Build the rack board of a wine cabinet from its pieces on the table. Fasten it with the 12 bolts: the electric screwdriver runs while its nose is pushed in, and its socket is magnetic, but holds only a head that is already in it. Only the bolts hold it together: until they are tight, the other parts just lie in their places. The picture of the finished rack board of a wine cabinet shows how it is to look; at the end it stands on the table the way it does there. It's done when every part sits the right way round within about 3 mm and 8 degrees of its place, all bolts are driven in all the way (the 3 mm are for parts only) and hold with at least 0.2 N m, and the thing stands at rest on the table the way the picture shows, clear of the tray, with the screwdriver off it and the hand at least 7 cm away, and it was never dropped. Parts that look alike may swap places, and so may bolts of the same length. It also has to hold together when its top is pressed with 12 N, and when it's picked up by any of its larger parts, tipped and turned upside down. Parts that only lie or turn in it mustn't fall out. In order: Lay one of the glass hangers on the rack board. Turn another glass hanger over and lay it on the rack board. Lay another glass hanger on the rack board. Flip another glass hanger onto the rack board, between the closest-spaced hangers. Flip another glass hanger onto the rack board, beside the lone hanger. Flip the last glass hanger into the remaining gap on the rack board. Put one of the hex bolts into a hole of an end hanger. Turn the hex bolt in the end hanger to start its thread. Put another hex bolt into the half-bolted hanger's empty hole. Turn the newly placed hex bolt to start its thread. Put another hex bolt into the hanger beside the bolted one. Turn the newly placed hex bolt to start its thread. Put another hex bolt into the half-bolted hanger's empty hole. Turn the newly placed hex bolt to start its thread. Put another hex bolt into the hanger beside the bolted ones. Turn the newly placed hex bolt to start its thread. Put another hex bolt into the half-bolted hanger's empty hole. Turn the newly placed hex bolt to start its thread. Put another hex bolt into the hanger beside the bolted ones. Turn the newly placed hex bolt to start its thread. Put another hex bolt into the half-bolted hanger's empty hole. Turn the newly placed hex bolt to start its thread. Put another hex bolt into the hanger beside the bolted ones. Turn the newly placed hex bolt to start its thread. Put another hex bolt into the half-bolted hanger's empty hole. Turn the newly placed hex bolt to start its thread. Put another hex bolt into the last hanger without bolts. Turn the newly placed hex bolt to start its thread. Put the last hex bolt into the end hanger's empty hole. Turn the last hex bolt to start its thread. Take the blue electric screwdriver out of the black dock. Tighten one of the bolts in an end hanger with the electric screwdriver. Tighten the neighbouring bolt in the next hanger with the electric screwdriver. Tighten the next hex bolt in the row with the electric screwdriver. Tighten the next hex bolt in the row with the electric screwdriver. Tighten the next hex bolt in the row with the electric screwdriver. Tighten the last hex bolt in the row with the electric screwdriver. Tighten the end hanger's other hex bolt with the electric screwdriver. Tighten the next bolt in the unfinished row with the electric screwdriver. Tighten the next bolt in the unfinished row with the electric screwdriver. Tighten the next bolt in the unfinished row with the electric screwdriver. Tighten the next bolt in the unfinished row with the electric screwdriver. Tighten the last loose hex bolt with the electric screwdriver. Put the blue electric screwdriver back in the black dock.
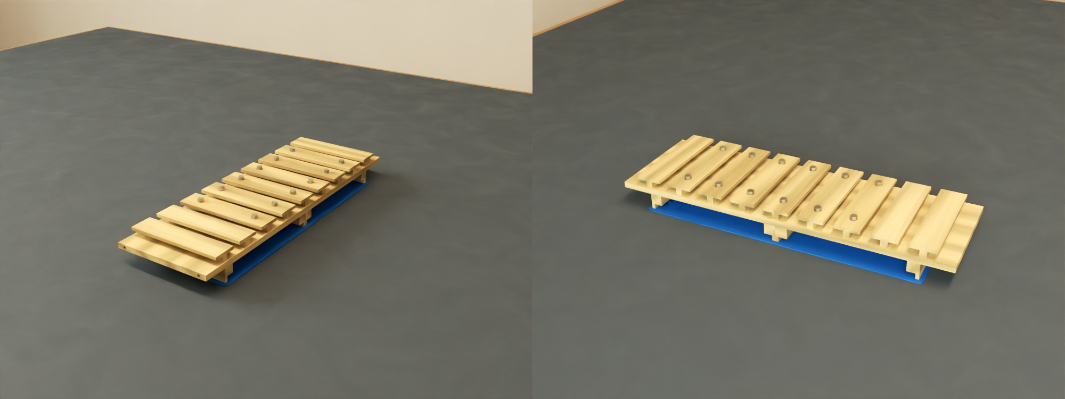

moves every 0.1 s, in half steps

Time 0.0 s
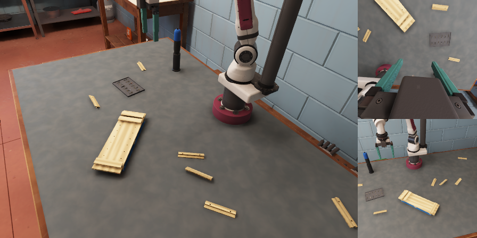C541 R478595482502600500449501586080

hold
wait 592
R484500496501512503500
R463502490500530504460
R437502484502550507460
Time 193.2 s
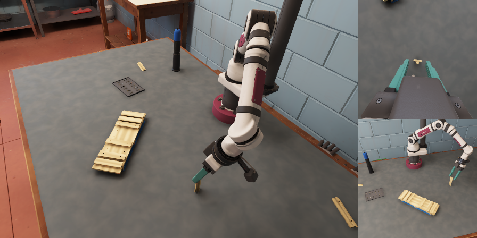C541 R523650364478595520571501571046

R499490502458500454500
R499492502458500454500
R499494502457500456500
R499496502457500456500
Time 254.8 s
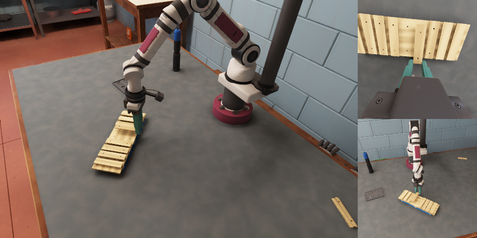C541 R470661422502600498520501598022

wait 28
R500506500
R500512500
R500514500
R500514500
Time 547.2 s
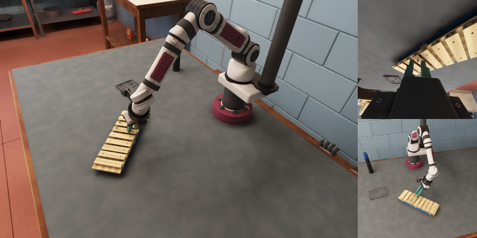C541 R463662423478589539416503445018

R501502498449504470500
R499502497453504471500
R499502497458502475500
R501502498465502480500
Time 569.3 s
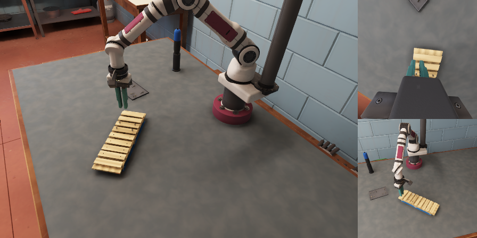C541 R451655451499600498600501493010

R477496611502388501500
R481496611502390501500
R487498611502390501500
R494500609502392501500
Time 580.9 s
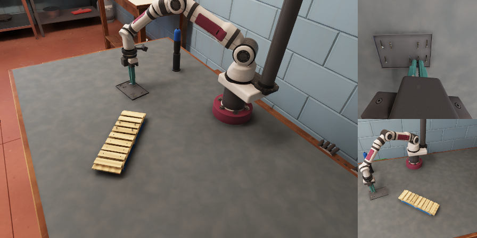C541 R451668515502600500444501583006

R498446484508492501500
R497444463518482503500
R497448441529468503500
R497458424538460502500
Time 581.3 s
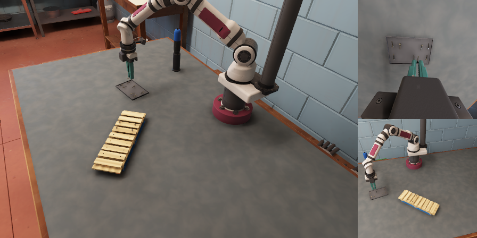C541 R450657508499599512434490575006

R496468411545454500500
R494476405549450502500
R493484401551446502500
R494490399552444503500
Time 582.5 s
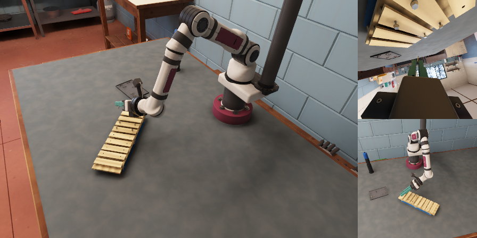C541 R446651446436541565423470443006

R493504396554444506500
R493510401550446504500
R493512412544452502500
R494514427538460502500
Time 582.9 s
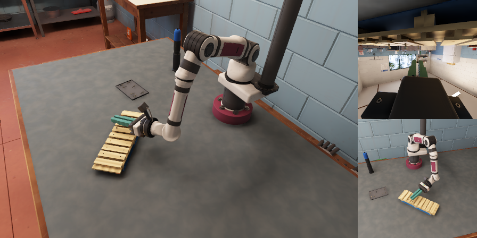C541 R446652425414519547451494413006

R495518451527474502500
R497522473515484501500
R497520490506492500500
R499514497
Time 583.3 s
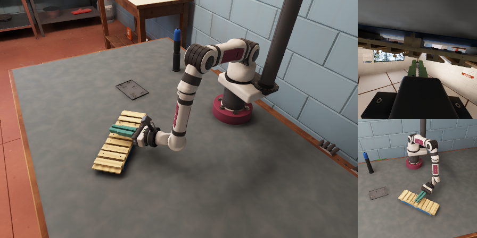C541 R445656417408512537464505407006

R499510502
R501508503
R501506503
hold
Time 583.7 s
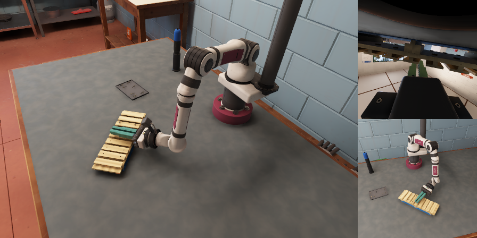C541 R445658417408512537464506407006

hold
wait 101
R500502500
R498504499
R497504501
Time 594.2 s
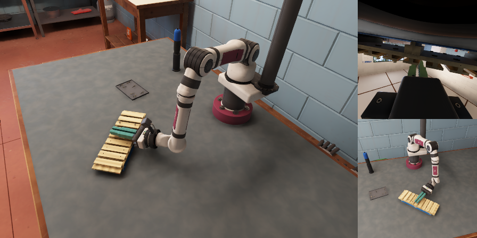C541 R445658417408512537464506407006

R499504502
hold
R500504500
hold
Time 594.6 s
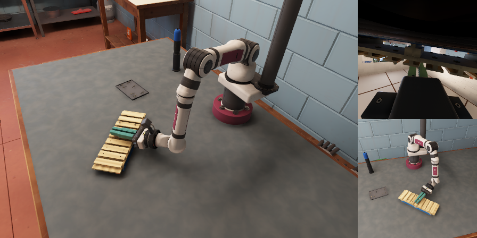C541 R445659418408512537464506407006

R500504500
hold
R500506500
R500508500
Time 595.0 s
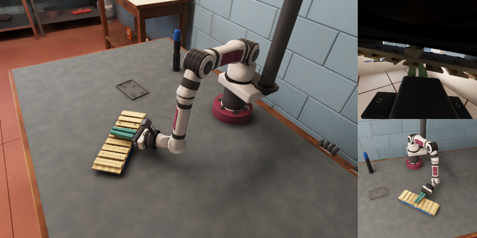C541 R445659418408511537463505407006

R500500500500500500500
hold
hold
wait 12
R500498500
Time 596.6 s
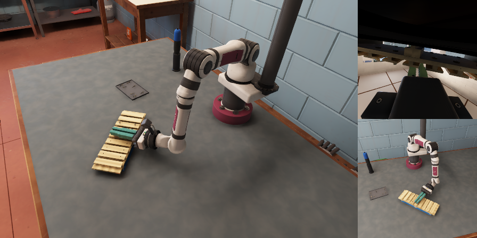C541 R445659418408511537464505407006

R500496500
R500494500
R500494500
hold
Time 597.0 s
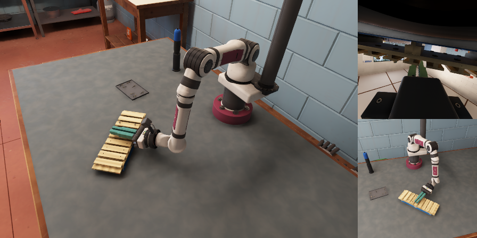C541 R445658418408511537464505407006

hold
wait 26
R500502500
R501504498
R501504498
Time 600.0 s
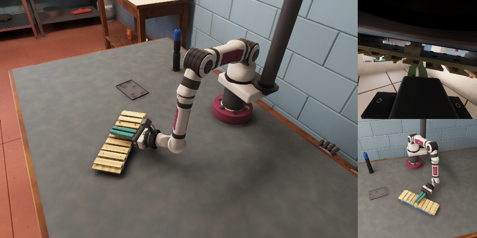C541 R445658417408511537463505407006

R500504500
hold
R500502500
R500502500
R500504500
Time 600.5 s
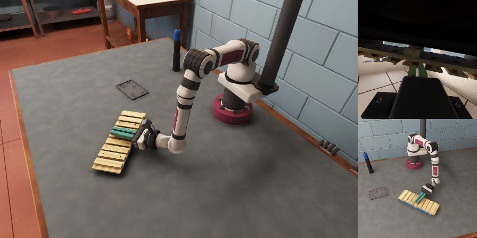C541 R445659418408511537464505407006

R500504500
R500504500
R502504501
R502504501
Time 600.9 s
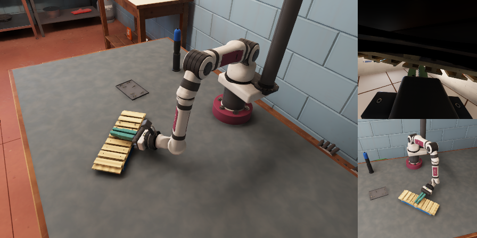C541 R445660418408511537463505407006

R500504500
R500504500
R500504500
R500504500
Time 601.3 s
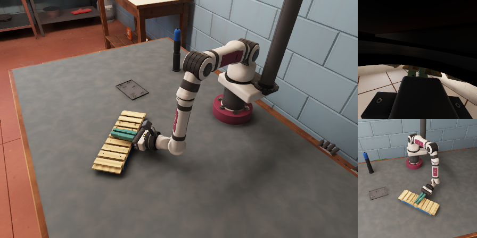C541 R445661418408511537464505407006

R500504500
R500504500
hold
hold
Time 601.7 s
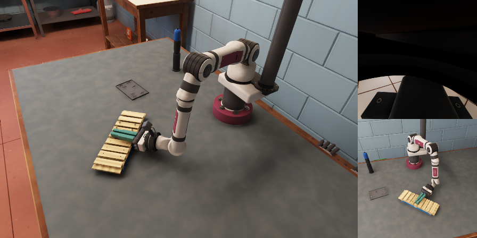C541 R445661418408511537464505407006

hold
hold
R500500500
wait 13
R500498500500500500514
R500498500500500500506
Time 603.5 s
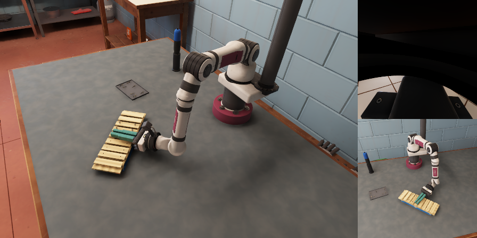C541 R445661418408511537464505407006

R500500500
hold
R500498500500500496500
R500492500494500487500
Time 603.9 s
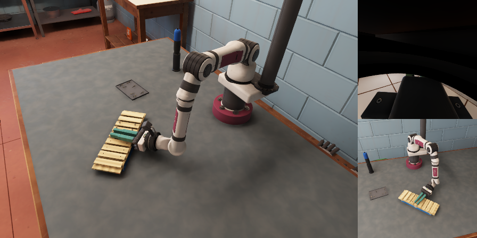C541 R445661418408512537464506407012

R500490500490502477500
R500492500485502466500
R499496502482502459500
R499500502479502453500
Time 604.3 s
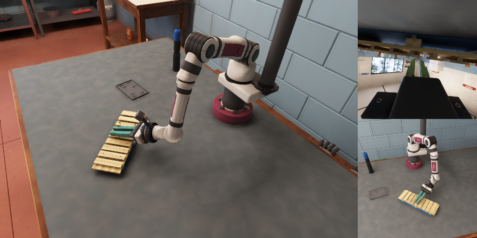C541 R445659418413535535464505407012

R500502500479502449500
R501504498478502446500
R503504499478502446506
R503504499477502448500
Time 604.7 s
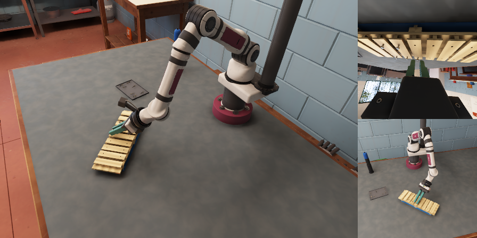C541 R446660418433568529464504407016

R501504498478502451500
R500504500480502456500
R500502500482502459500
R502504501480502456500
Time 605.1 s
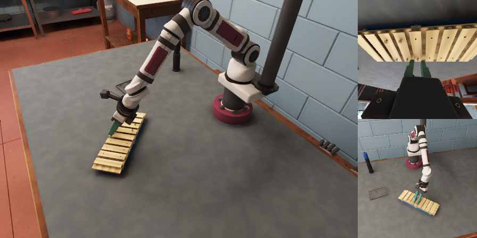C541 R446661418458589519463503407018

R503506499479502455500
R505506498480500456500
R505506498482500459500
R503504497483500466500
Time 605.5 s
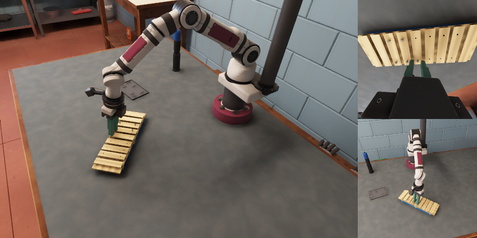C541 R446662418487599507463502407018

R503504499488500476500
R503502499494500487500
hold
hold
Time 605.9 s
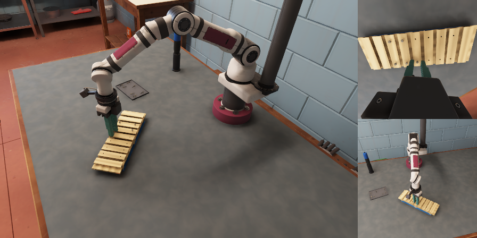C541 R447662417499600502463501407018

hold
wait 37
R498502499
R498504499500500500482
R501504498
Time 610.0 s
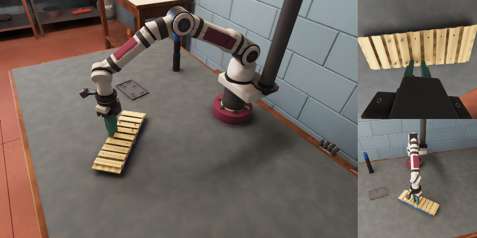C541 R447662417499600502463501407017

hold
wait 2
R501502498
R501504498
R501504498500516500500
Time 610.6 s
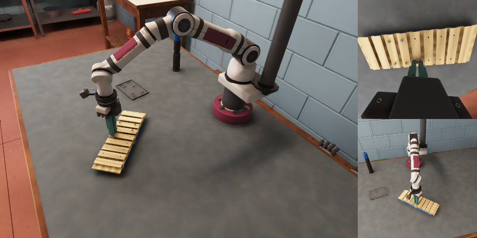C541 R447663417498600502462502408006

R501504498498542499500
R501504498498572499500
R501504498498596499500
R501506498500608500500
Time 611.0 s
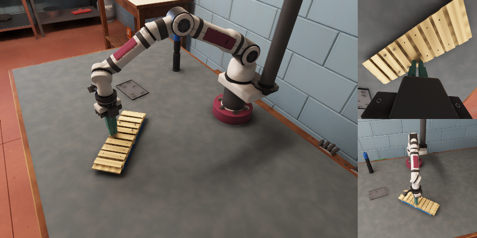C541 R446663417500600503420501440006

R501506498500612500500
R501506498499612502500
R501506498499612502500
R499506497498612499500
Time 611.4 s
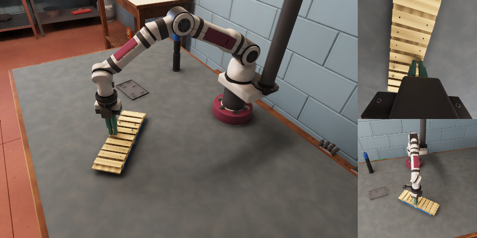C541 R446663418501600503401500515006

R499506497498612499500
R499506497497612501500
R499506497499612502500
R497506497499614502500
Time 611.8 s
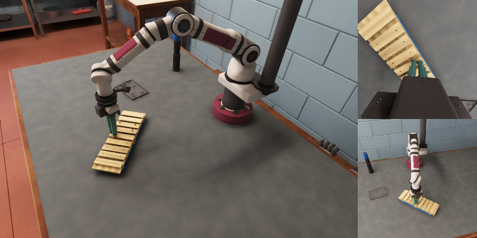C541 R446663418502600502441500581006

R497506497499614502500
R497506497497612501500
R496506499497612501500
R496506499499612502500
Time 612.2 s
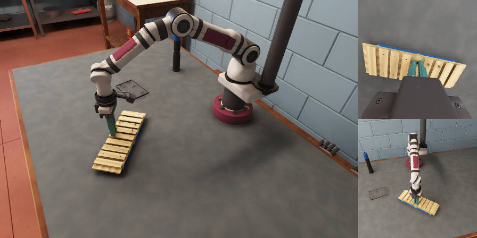C541 R447663418503600499517500599006

R496506499499614502500
R498506499499602502500
R497504501499584502514
R497504501499556502510
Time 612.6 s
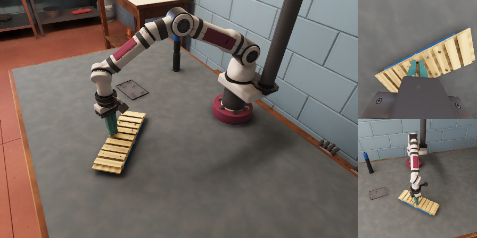C541 R447663418501600498574500568015

hold
R499500502500490500500
R500498500500458500500
R500500500500428500500
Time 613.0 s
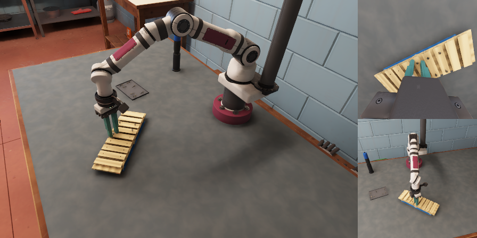C541 R447663418501600498564501577016

R500500500500406500500
R500500500500392500500
R500500500500388500500
R500500500500388500500
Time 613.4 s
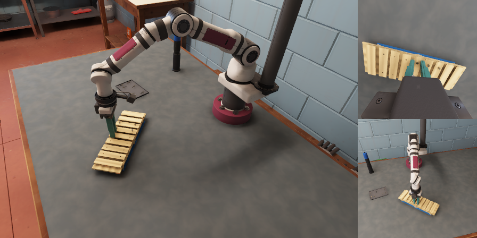C541 R446663418502600499493501600016

R500500500500388500500
R498500499500398500500
R498500499500416500500
R500498500500444500500
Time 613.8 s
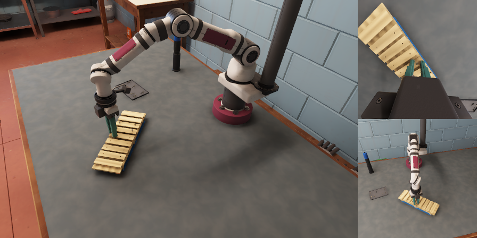C541 R446663418502600501433501575016

R502496501500474500484
hold
hold
hold
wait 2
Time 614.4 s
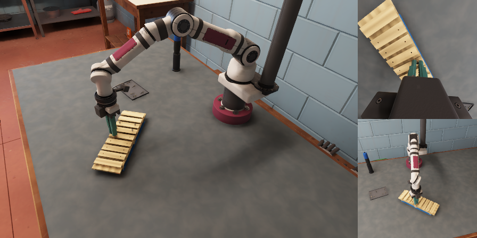C541 R446663418502600501429501570006

R500502500
R500504500500516500500
R500504500500542500500
R500504500500572500500
R500504500500594500500
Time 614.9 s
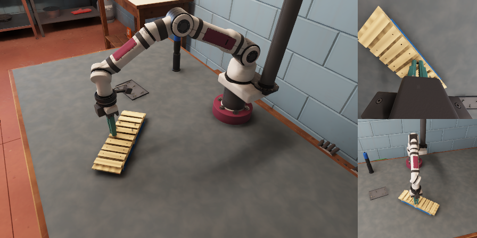C541 R446663418502600501450501587006

R500504500500608500500
R500504500500612500500
R500504500500614500500
R500504500499612502500
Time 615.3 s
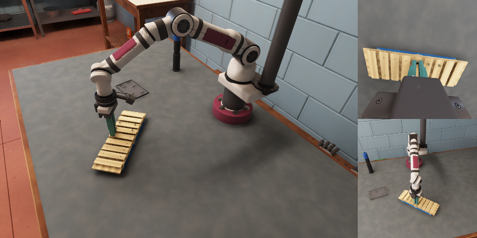C541 R446663418502600499524500597006

R498504499499614502500
R498504499500614500500
R498504499500614500500
R498506499499612502500
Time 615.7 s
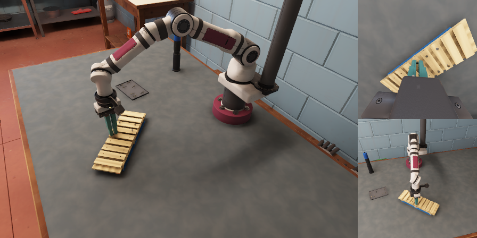C541 R447663418501600499587500550006

R499506497499612502500
R498506499499612502500
R498506499499612502500
R498506499499614502500
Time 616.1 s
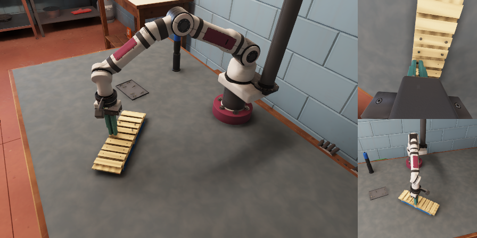C541 R447663418499600499597501474006

R498504499499614502500
R498504499499612502500
R498504499499600502500
R498504499499584502514
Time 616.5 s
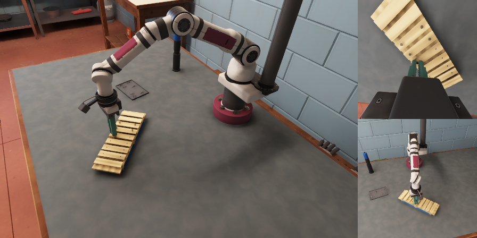C541 R447663417498600500552501414006

R496504499499556502510
R496502499500528500500
R500500500500508500500
hold
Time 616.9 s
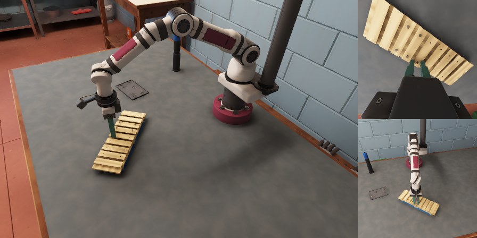C541 R447663417498600501528501404016

hold
hold
hold
hold
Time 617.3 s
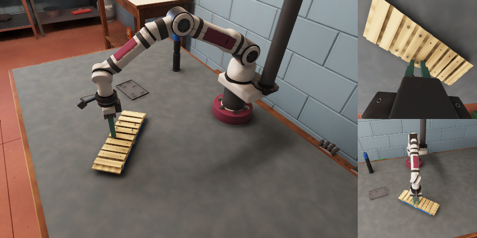C541 R447663417498600501528501404016

hold
hold
hold
hold
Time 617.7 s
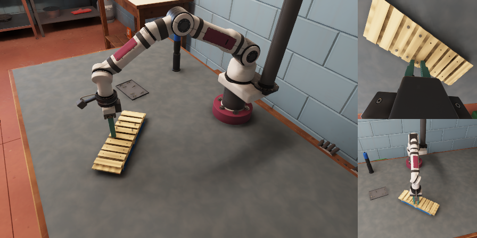C541 R447663417498600501528501404016

hold
hold
hold
hold
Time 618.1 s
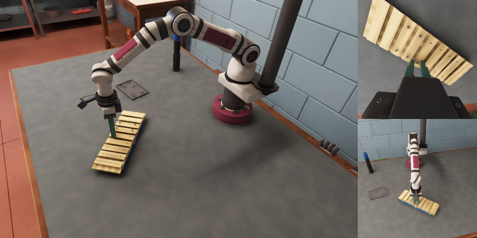C541 R447663417498600501528501404016

hold
hold
hold
hold
